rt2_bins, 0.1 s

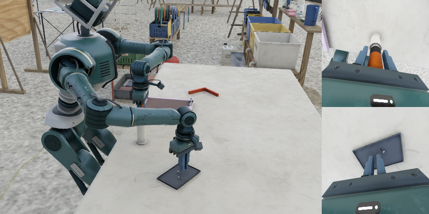R 512 -344 42, 0 0 -100, -63 -78 0, 9. L 303 -128 139, 0 0 -100, 1 -100 0, 42. Base. Camera 586 -1358 738, -14 90 -41, 99 16 1

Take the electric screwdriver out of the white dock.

0 128 128 128 128 128 128 233 128 128 128 128 128 128 157 128 128 128
